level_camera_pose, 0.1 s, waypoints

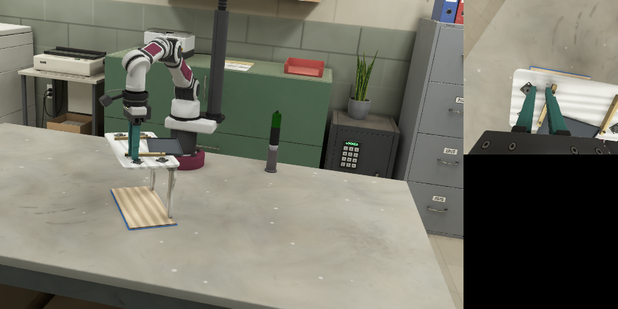R -228 462 1310, 0 100 1, -47 -1 88, 19. Camera 669, 3 32 95, 100 -9 0
R443615578500600501453499588019

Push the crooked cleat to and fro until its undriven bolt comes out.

R443615578500600500453499588010
